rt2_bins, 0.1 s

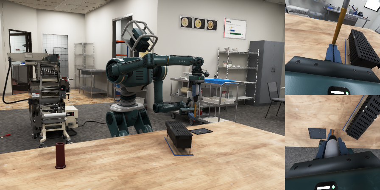R 548 40 285, 0 -1 -100, 0 -100 1, 35. L 539 44 125, 85 -49 -21, -50 -87 1, 2. Base. Camera 1454 -1353 502, -70 70 -14, 71 71 2

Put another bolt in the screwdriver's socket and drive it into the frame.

0 127 128 126 128 128 128 255 128 128 128 129 126 128 247 128 128 128
